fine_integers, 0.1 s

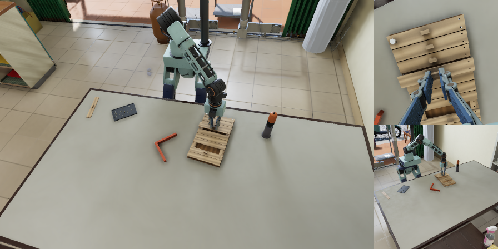R 486 298 61, 0 0 -100, 13 99 0, 17. Base. Camera 1196 396 1025, -57 -20 -80, -24 97 -8
48593,29805,6093,1982,31353,6,1684,0,0,0

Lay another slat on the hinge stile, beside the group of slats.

48647,29848,5244,1989,31350,48,1097,2,-6,0
